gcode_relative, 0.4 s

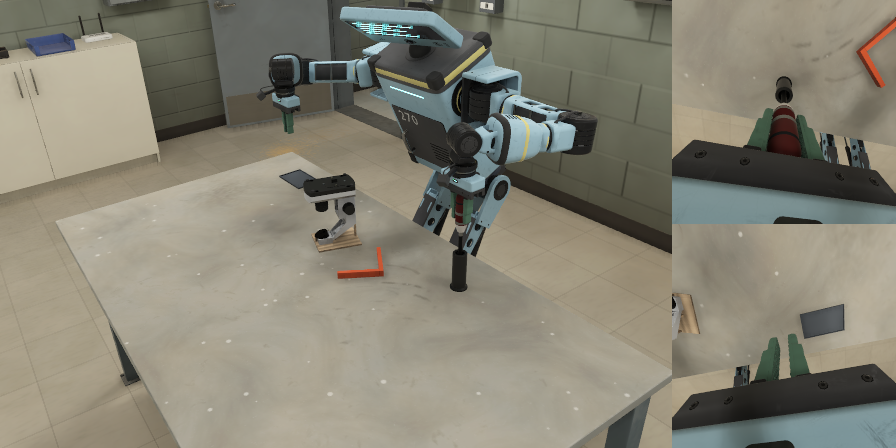R 442 -298 260, 1 0 -100, 1 -100 0, 14. L 376 493 223, -1 0 -100, 0 -100 0, 31. Base. Camera 1371 1522 983, -45 -75 -48, -84 54 -6

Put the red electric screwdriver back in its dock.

T2 G91 G1 X0.2 Y-0.1 Z-46.7 A0.0 B0.0 C0.0 S21.2
